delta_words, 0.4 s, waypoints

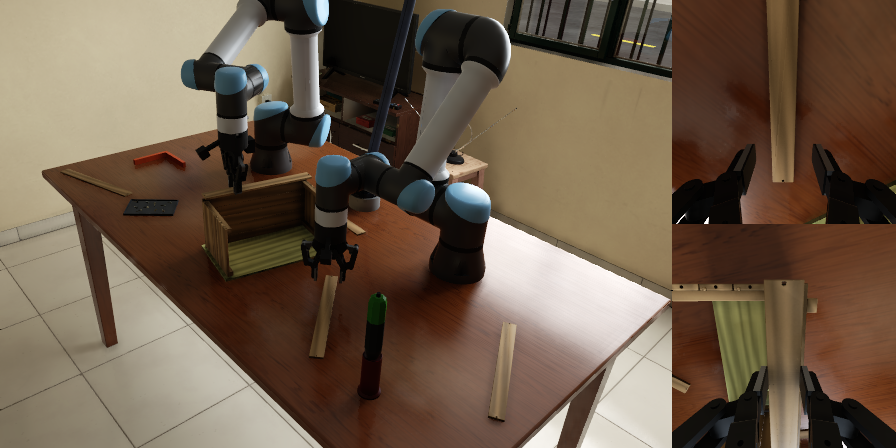R -236 680 1405, 0 100 1, -50 -1 87, 30. L 18 807 1182, 0 100 1, -99 0 10, 56. Camera 1638, 2 49 87, 100 -4 0

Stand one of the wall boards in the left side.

R right 1 down 4 away 1 tipleft 1 close 9 L right 0
